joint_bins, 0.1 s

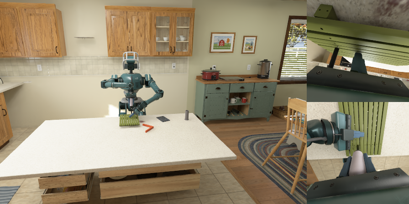R joints 95 18 -90 93 -85 91 -116, 451 -24 945, 1 0 -100, 18 -98 0, 33. L joints 69 21 -87 70 -62 52 -68, 507 -43 811, -11 -74 -67, 99 -14 0, 0. Torso joints 346. Base. Camera 2499 -86 1568, -95 14 -29, 15 99 0

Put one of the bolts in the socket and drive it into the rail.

128 128 128 128 128 128 128 3 128 128 128 128 128 128 128 1 128 128 128 128
